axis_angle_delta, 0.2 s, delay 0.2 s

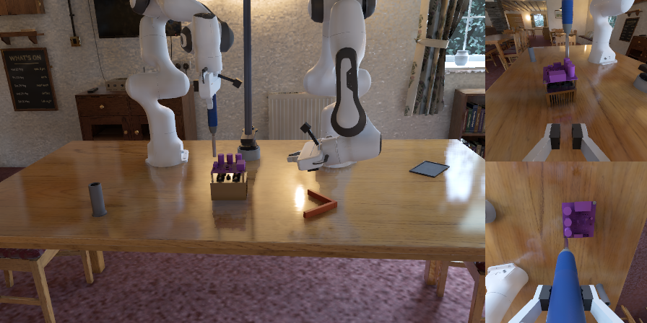R 354 -84 316, 0 1 -100, 100 0 0, 32. L 405 186 141, -17 -96 -22, -98 17 0, 13. Camera 1678 177 585, -93 -12 -34, -11 99 -4

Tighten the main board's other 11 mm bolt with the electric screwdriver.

right position: 0.0 -0.1 -1.1; rotation: -0.41 -0.73 0.55 0.1; gripper: 0.0
left position: 0.0 0.0 0.0
